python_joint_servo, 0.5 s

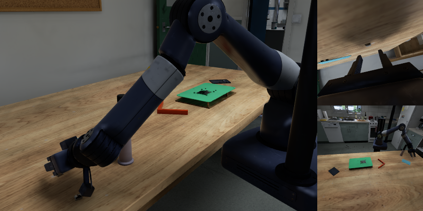R joints -79 65 68 -82 52 -56, 349 584 39, 83 22 -51, -25 97 0, 50. Torso joints 430. Base. Camera -328 726 417, 78 -54 -33, -57 -82 -1
arm.servo_j([-1.381, 1.141, 1.181, -1.427, 0.907, -0.984])
arm.gripper.move(0.050)
torso.move(0.430)
base.move(0.000, 0.000, 0.000)

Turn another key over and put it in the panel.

arm.servo_j([-1.387, 1.162, 1.162, -1.422, 0.924, -0.984])
arm.gripper.move(0.027)
